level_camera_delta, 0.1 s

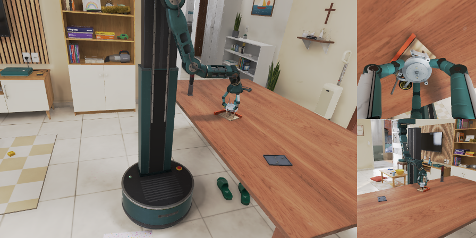R 393 543 1373, 0 100 0, -68 0 -74, 60, tips 0 -38 152, 34 20 152, -33 19 152. Base. Camera 627, 3 44 90, 100 -8 0

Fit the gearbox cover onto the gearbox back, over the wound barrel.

R501500504500500500481t500516495i478493493m520488493 B500500500
